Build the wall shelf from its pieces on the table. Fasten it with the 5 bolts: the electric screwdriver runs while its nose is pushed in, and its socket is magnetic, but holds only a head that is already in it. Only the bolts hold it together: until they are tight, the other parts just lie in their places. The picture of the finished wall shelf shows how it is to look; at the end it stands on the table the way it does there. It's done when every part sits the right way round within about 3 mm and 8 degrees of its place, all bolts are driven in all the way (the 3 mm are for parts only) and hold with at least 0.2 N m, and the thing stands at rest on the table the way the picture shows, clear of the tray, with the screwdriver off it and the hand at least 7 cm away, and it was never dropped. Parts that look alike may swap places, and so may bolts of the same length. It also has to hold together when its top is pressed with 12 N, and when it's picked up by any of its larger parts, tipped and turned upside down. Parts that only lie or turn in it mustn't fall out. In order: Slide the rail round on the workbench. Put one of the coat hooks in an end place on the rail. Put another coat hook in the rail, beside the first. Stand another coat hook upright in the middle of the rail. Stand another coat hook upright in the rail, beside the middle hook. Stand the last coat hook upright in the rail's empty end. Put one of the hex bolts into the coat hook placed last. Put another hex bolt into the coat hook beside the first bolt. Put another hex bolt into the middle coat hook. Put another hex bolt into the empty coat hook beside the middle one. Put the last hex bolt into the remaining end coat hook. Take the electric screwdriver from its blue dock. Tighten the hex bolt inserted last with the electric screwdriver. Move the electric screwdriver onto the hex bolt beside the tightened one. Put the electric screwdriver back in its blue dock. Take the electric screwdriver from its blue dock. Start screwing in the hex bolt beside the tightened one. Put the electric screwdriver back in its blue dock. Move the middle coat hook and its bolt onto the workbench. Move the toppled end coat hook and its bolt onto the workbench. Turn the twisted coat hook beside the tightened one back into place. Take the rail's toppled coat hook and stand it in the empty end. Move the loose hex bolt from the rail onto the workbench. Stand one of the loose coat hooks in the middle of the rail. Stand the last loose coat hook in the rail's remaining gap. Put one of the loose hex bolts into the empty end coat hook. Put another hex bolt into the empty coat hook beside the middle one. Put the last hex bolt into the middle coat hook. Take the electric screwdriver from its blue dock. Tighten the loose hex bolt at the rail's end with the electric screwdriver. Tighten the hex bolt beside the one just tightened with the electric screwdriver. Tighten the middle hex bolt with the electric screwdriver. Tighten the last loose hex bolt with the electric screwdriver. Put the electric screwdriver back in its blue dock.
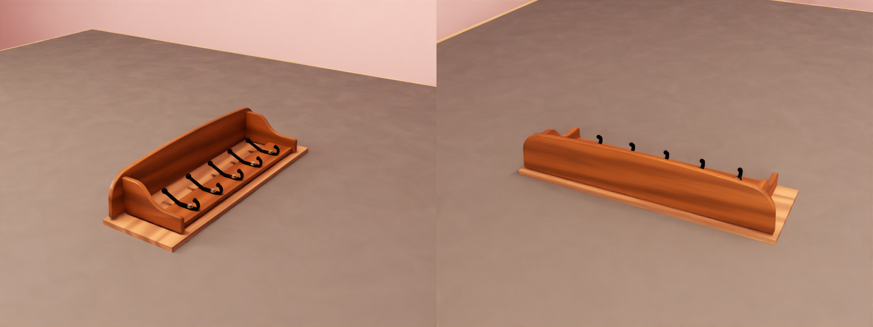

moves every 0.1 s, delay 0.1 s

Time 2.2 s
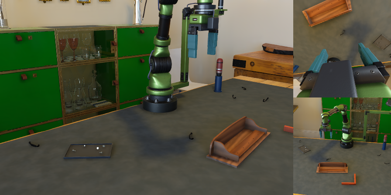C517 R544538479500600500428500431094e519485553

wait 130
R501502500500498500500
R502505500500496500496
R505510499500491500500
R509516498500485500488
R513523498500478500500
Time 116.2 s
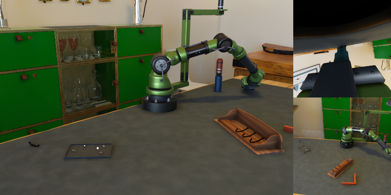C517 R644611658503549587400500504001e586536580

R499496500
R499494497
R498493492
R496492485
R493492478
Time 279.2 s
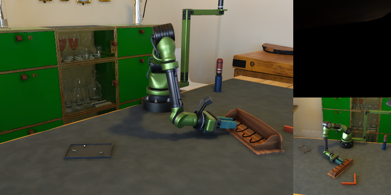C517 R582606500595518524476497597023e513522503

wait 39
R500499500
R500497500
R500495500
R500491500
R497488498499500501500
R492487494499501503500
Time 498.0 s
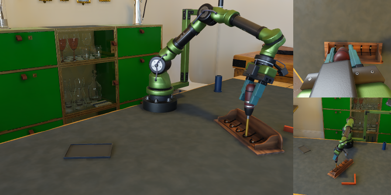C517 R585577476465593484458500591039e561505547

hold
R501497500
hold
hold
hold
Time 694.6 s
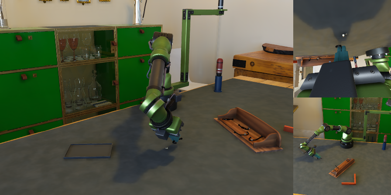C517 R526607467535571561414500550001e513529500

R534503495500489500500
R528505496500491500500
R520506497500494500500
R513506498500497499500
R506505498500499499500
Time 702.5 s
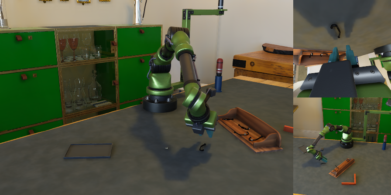C517 R551604473532573560412500548025e526522505

R527495537498519502500
R527496537498519502500
R527496538498520503500
R527497538498520503500
R527497537499520502500
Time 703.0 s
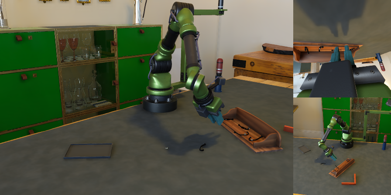C517 R565601492547577543433500574017e531501525

R528496536499519502500
R525498533499517503503
R522501530499515503500
R517503524499513502500
R513506517499510501500
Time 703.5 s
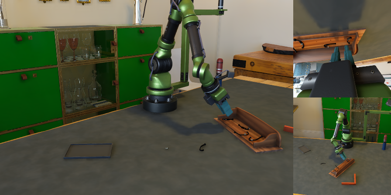C517 R580600513555581520466500594017e532490544

R508508511500506501496
R504508506
R502507502
R500505500
hold
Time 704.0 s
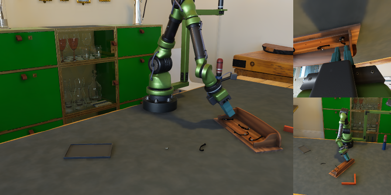C517 R584604519556582514476499597015e534490546

R500500500
hold
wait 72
R500500500500501500497
hold
R500501500500500500507
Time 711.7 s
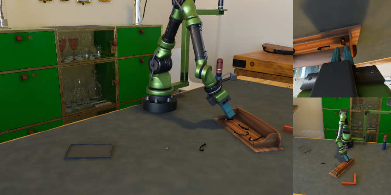C517 R584605519556582514477500597015e534490545

R500502500
R501504500
R501505500
R501506500
R500505500500501500500
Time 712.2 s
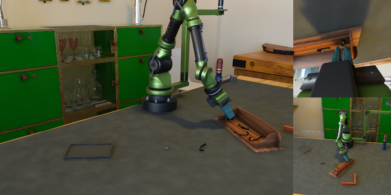C517 R584606519556582514477500597012e535491544

R500504500
R500503501
R500502500500500500489
hold
R500500500
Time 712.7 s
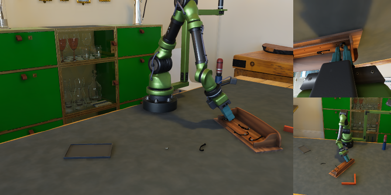C517 R585608519556582513477499597012e536492543

hold
hold
hold
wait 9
R500500499
R500500498
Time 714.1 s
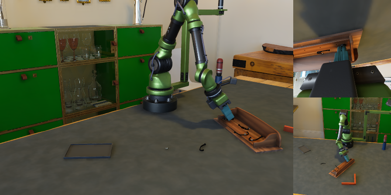C517 R585608519556582513477500597001e536492543

R501500497
R501499496
R501499496
R501499495
R501499494
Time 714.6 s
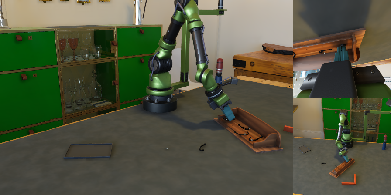C517 R585608517556582513477500597001e537492542

R501498493
R502497493
R502497493
R501496494
R501497495
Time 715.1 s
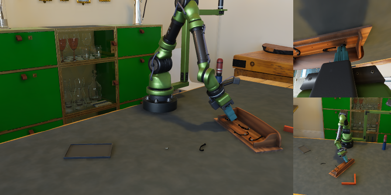C517 R586607513556582513477499597001e537492542

hold
R500500500
hold
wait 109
R500499500
R498498499500499500500
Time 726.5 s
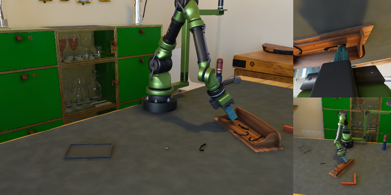C517 R586606513556582513477499597001e537492542

R494498497500498500500
R489498495500498499500
R481497492500496499500
R473498488500494499500
R466499484501492498500
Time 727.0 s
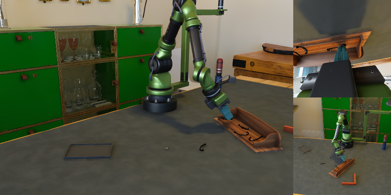C517 R581605510556581516473500596001e535492540

R460500481501490498500
R457501480501490498500
R456502481501490498500
R456502480501490498500
R456502480502489498500
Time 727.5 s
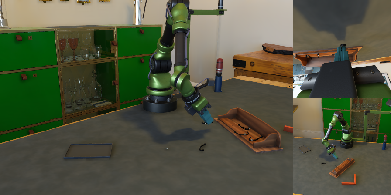C517 R556605499555578528455500589001e528496530

R456501480502489498500
R456501480501490499500
R459503481501491499500
R463505483501491499500
R469506486501492499500
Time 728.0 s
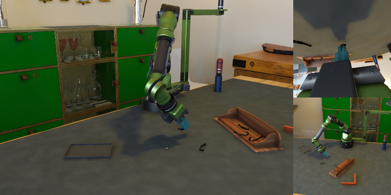C517 R533606487551576541438499579001e518505517

R476507489501494499500
R484508493500496499500
R490507496
R495505498
R499504499
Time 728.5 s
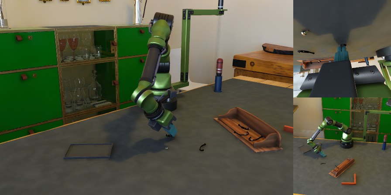C517 R522610483549574546432500573001e512512510

hold
hold
hold
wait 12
R500502500
R500504500
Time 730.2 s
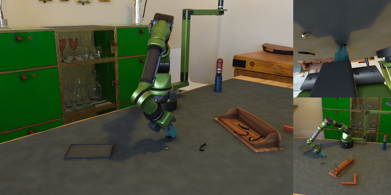C517 R523610483549575545432500573001e512513509

hold
R501501499
R502501498
R503500497
R503500496
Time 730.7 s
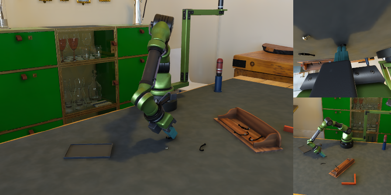C517 R523611482549574546432499573001e512514509

R503500496
R503500497
R504500497
R504500496
R504500495
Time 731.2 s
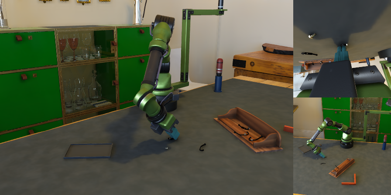C517 R525611480549575545432500573001e513514508

R504500495
R504499496
R504498495
R504497495
hold
